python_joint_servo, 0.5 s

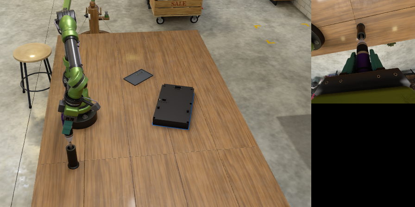R joints 64 -2 -18 116 -42 82 82, -23 -311 976, -29 0 -96, 0 -100 0, 39. Camera 143 -1389 1902, 13 78 -61, 99 -14 3
arm.servo_j([1.115, -0.029, -0.316, 2.024, -0.737, 1.427, 1.428])
arm.gripper.move(0.039)

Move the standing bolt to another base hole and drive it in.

arm.servo_j([0.823, -0.040, -0.443, 1.791, -0.847, 1.737, 1.264])
arm.gripper.move(0.029)
